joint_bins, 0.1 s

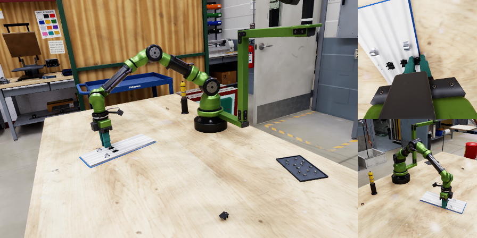R joints 13 50 11 75 -28 65 -32, 521 -61 22, 0 0 -100, 24 -97 0, 17. Camera 621 1013 473, -38 -86 -33, -90 43 -8

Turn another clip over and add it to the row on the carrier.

128 128 128 129 128 128 129 47
